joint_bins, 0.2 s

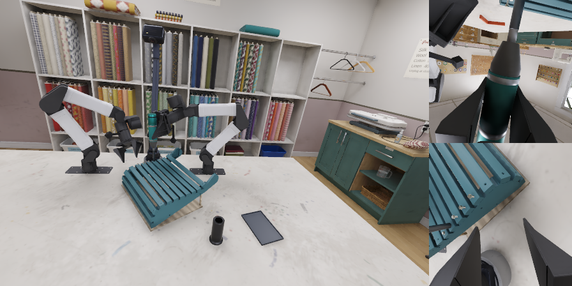R joints 115 -27 143 53 128 -65, 113 -95 102, 49 39 -78, 6 -91 -42, 62. L joints 101 -39 137 15 138 14, 124 11 222, 61 -75 -26, 79 62 6, 37. Camera 990 135 556, -91 18 -37, 15 98 11

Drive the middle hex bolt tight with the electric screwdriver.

128 128 128 128 128 128 210 128 128 126 129 128 128 93
